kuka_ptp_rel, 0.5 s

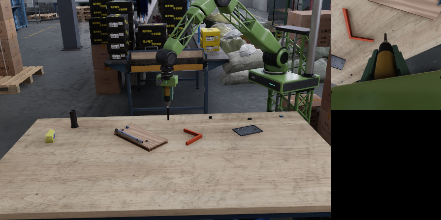R joints -11 48 87 -3 46 145, 937 165 209, -3 -5 -100, 75 -67 1, 34. Torso joints 700. Base. Camera 1621 1812 845, -35 -86 -37, -92 39 -3

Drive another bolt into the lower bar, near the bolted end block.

PTP_REL {A1 0.00, A2 -0.05, A3 0.06, A4 0.00, A5 -0.03, A6 0.00}
GRIP(23.1)
SET_base({forward 130.7, left -56.2, turn_left 1.52})
